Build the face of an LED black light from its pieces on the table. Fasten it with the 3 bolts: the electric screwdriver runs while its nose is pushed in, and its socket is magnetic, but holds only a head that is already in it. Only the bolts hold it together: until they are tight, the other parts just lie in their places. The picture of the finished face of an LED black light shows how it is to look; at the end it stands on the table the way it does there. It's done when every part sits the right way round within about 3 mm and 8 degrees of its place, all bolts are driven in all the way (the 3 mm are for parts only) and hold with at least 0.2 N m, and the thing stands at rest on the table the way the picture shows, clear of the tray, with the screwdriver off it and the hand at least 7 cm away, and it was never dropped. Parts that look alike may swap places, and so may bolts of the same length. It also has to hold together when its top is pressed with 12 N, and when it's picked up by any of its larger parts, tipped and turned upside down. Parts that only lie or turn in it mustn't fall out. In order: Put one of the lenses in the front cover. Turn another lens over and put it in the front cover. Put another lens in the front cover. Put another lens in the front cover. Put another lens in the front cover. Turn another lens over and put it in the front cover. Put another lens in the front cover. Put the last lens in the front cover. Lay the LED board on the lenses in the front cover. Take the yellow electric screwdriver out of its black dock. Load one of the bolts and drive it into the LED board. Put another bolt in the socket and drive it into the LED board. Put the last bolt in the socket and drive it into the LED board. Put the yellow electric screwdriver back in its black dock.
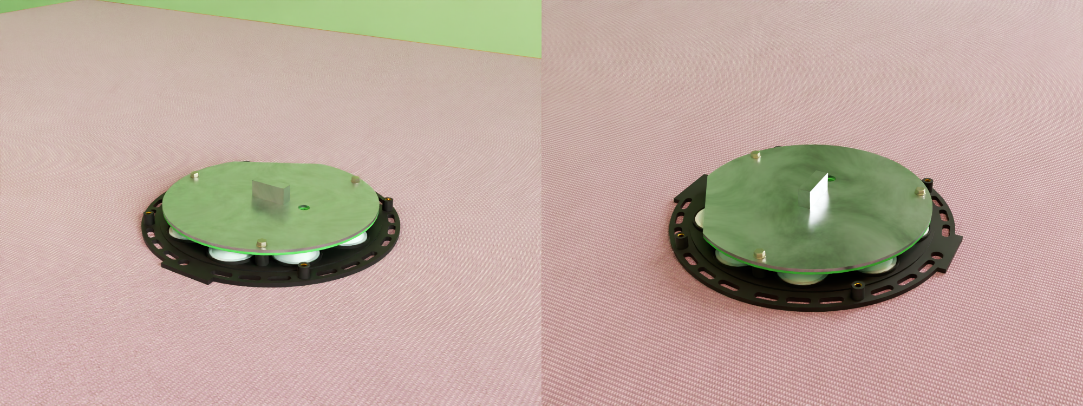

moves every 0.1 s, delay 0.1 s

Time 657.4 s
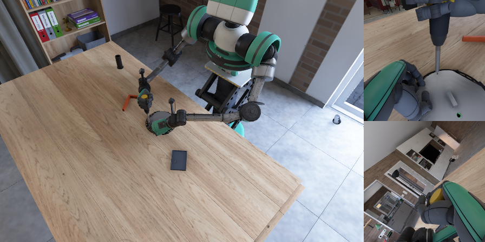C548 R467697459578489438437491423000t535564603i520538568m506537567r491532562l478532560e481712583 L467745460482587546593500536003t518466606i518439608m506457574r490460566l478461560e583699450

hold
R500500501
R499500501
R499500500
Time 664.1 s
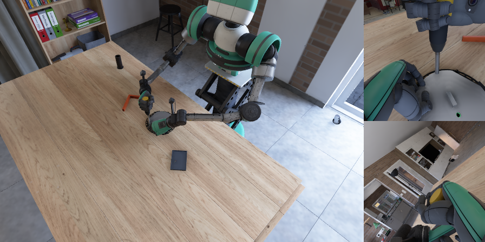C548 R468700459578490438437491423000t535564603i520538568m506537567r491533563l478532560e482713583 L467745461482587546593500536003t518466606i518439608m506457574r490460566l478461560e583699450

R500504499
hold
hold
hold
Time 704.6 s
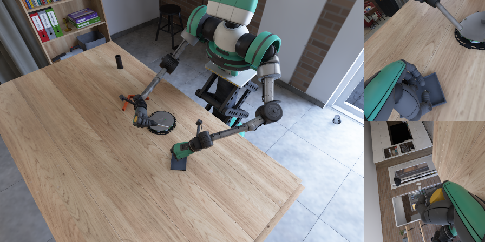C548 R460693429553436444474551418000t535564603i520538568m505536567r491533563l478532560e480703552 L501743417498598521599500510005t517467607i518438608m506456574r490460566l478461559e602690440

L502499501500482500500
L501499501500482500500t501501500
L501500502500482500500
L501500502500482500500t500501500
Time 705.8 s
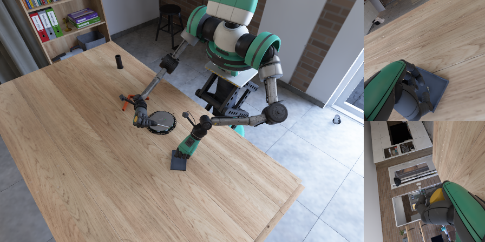C548 R460693429553436444474551418000t535564603i520538568m505536567r490533563l478532560e480703552 L502743417483598513559500581006t517468607i518437607m506456574r490460566l478461559e611693443

Rr499511490 L500499502500481500500
L501499501500482500500
Ri501507490 L501500501500482499500
L501500501500482499500
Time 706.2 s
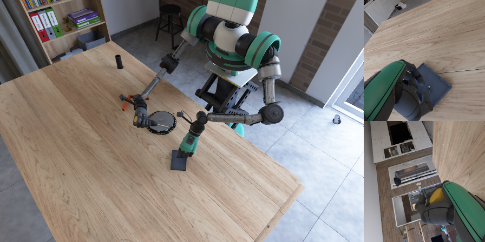C548 R460693429553436444474551418000t535564603i520538568m506536567r491533563l478532559e480703552 L502743418480598507531500595006t517468607i518437607m506456574r490460566l478461559e606697445

L501500502500482500500
L501500502499481500500
L500499502499481499500
L500499502500482499500
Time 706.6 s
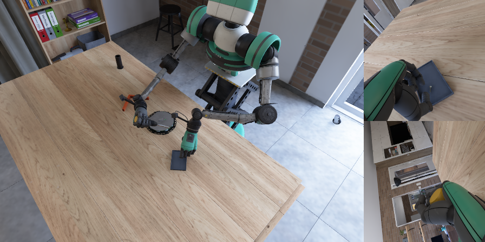C548 R460693429553436444474551418000t535564603i520538568m506536567r491533563l478532559e480703552 L503743418479598501504500600006t517468607i518437607m506456574r490460566l478461559e600701448

L500499501500482500500
L500500501500482500500e482503505
L500500502500482499500
L500500502500482499500
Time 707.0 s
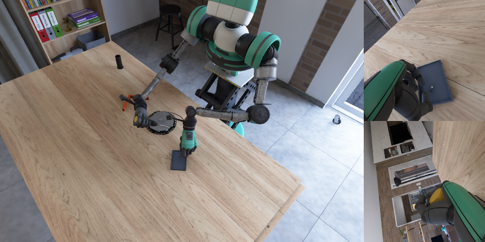C548 R460693429552436444474551418000t535564603i520538568m506536567r491533563l478532559e480704552 L503743418480598495476500597006t517468607i518437607m506456574r490460566l478461559e592703450

L500500501500482500500
L501500501500481500500
L501500502500481500500
Rm499508494 L500499502500482500500
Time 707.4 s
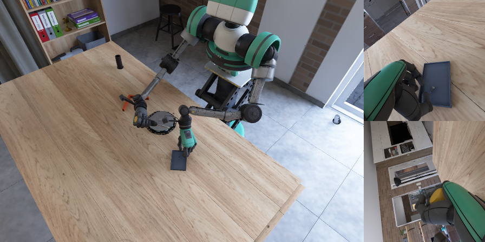C548 R460693429552436444474551418000t535564603i520538568m506536567r491533563l478532559e480703552 L503743419481598490450499587006t517468607i518437607m506456574r490460566l478461559e584704454

L500499501500483499500
L500499501500485499500
L500500501500489500500
L500500500499492500500
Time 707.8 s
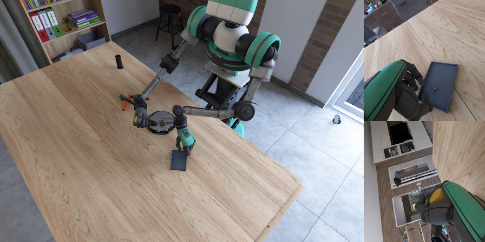C548 R460693429552436444474551418000t535564603i520538568m505536567r491533563l478532559e480703552 L503743419484598487434500575006t517468607i518437607m506456574r490460566l478461559e578704457

hold
L501499501500499500500
L501499501
hold
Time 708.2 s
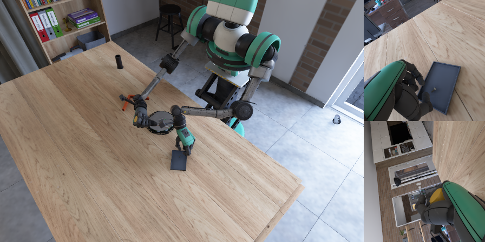C548 R460693429553436444474551418000t535564603i520538568m505536567r491533563l478532559e480703552 L503743419485598485430500571006t517468607i518437607m506456574r490460566l478461559e576704458

Rm500508493
hold
Ri500507489
hold
hold
Rl502511489
hold
hold
hold
hold
hold
hold
Ri500507490
hold
hold
hold
hold
Rl501510490
hold
hold
Ri501507490
hold
hold
Rm499508494
hold
hold
hold
hold
hold
Rl501510489
hold
hold
hold
hold
Rm500508493
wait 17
Ri500507489
hold
hold
hold
hold
hold
hold
Rm500508494
hold
hold
hold
hold
hold
hold
hold
hold
hold
hold
Rm499508493
Ri501507490
hold
hold
hold
hold
hold
hold
hold
hold
hold
hold
Ri500507490
hold
Rm500508494
hold
L499502499t500499499e499497498
L497507497t500496498i500503499m500500499r500500499l501500499
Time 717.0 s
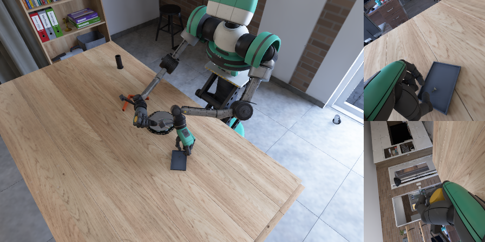C548 R460693429553436444474551418000t535564603i520538568m506536567r491533563l478532560e480703552 L503743419485598485430500571006t517468607i518437607m506456574r490460566l478461559e576704458

L496511496t501494498i501505498m500500497r500500497l501500497
L496511497t501492497i501507497
L498509499m500500497r500500497
L500507500t499504502i499497502m500500503r500500502l500500502
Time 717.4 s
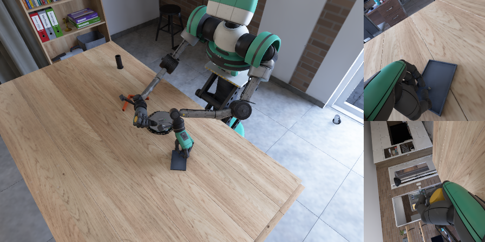C548 R460693429552436444474551418000t535564603i520538568m506536567r491533563l478532560e480703552 L501748417485598485430500571000t518460603i519444605m506456571r490460563l479461556e574703458

L501506500m500500502r500500502l500500502
Lm500500502
Rr498510490 Lm500500501r500500501l500500502
hold
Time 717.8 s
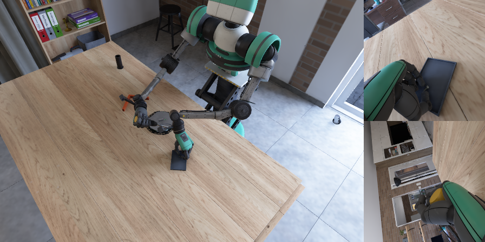C548 R460693429552436444474551418000t535564603i520538568m506536567r490533563l478532560e480703552 L501750417485598485430500571004t517466606i518439608m506457574r490460566l479461560e574703459

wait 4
Lt500499500i500501500
L500501500
L500502500t501497499i501503499m500500498r500499499l500500498
L500502501t501496498i501504498m500500497r500500497
Rm500508493 L501503501t501496498m500500497l501500497
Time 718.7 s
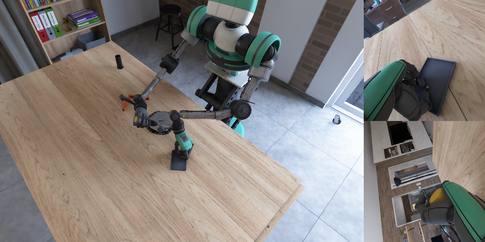C548 R460693429553436444474551418000t535564603i520538568m506536567r490533563l478532560e480703552 L501750417485598485430500571002t517465606i518440608m506457573r490460565l479461560e574704459

L501504500t500497499m500500497r500500497l501499497
L501504500i500501500m500500497r500500497
Rm499508493r499511490 Lm500500497l500500498
Lt500499501i500501501m500500497r500500497l500500498
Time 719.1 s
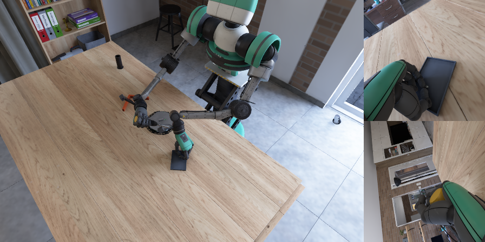C548 R460693430553436444474551418000t535564603i520538568m506536567r490533563l478532560e480703552 L501751417485598485430500571000t518461604i519444605m506456569r491460561l479460556e574704459

Ri501507490 Lm500500497l500500498
Li500501501m500500497r499499497l500499498
Lt500499500i500502500m500500497l500499498
Lm500499498l500499498
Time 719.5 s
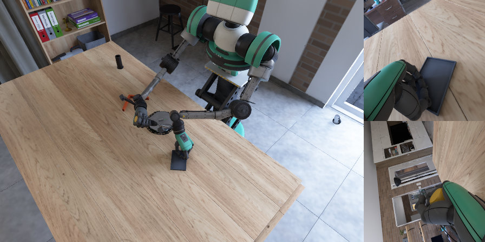C548 R460693430553436444474551418000t535564603i520538568m505536567r491533563l478532560e480703552 L501751417485598485430500571000t519460604i519445605m507456565r490459558l479459553e574704459

Lt500498500m500499498r500499499e497511516
Lm500499499r500499499l500499499
Lr500499499
Lt499499500r500499499
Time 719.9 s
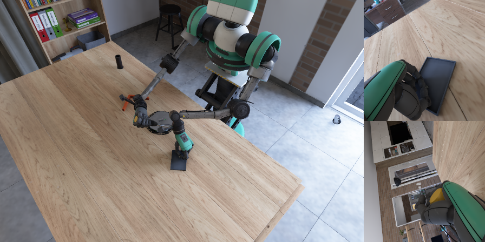C548 R460693429553436444474551418000t535564603i520538568m505536567r491533563l478532560e480703552 L501751417485598485430500571000t519459604i519445605m507455563r490458557l478458551e573706463

Lr500498499
hold
hold
hold
hold
Rm500508494
hold
Li500502500
hold
hold
hold
hold
hold
Rl502510488
hold
hold
Ri500507490
Rm500508493l501510489
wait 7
Rm499508494
hold
Rl502511490
hold
hold
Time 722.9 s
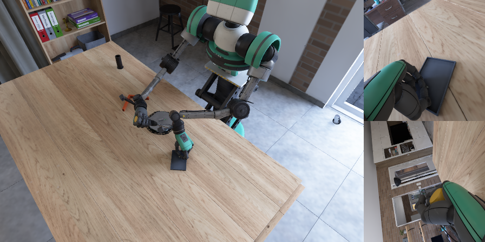C548 R460693429553436444474551418000t535564603i520538568m505536567r491533563l478532559e480703552 L501751417485598485430500571000t519459604i519446605m507455563r490457556l478458551e573706463

Lt499498500
L501499501t500496499i501504499
L501495501
L501487500t500495498i501505498
Rl501510489 L500479500
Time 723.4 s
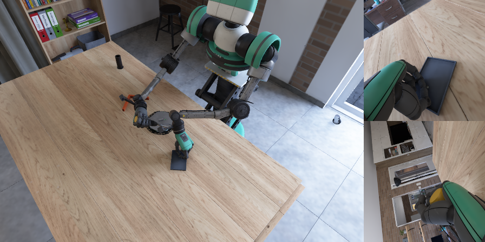C548 R460693429552436444474551418000t535564603i520538568m505536567r491533563l478532560e480703552 L501749417485598485430500571000t518459605i520446606m507455563r490457556l478458551e574706462

L501478505498501502500
L503480512495503504500
L506486515492506506500i501505497
L506492514490508508500
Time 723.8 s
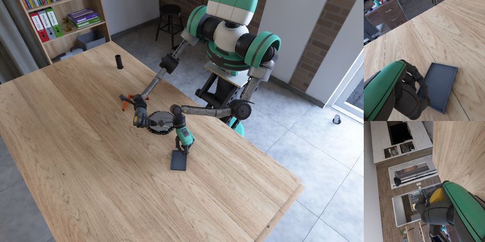C548 R460693429553436444474551418000t535564603i520538568m505536567r491533563l478532559e480703552 L502741419482597482431500573000t518459605i519446607m507455563r490457556l478458551e576707462

L506496515488509510500e530511498
L505498516488509511500
Rm500508493 L504499517488509511500
L503499519488509510500
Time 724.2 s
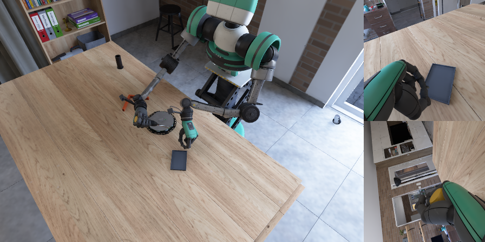C548 R460693429553436444474551418000t535564603i520538568m505536567r491533563l478532559e480704552 L503738425466589470441505581000t518459605i520446607m507455563r490457556l478458551e589712462

L501499520488509510500
L498499520488509510500
L494498523488510511500
L489497527488510511500e507502502
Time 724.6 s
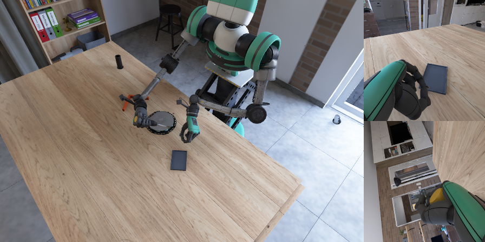C548 R460693429553436444474551418000t535564603i520538568m506536567r491533563l478532559e480703552 L503737433449576460451512586000t518459605i520446607m507455563r490457556l478458551e599714463

L482496529489508509500
L477497528491506507500
Rl501510490 L480498523494505506500
L486498515496503504500
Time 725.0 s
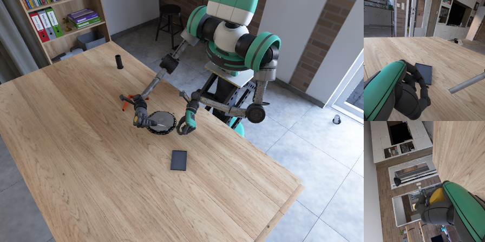C548 R460693429553436444474551418000t535564603i520538568m506536567r491533563l478532559e480704552 L494736446433560456460521589000t518459605i520446607m507455563r490457556l478458551e596716467

L493499507498502502500
hold
hold
hold
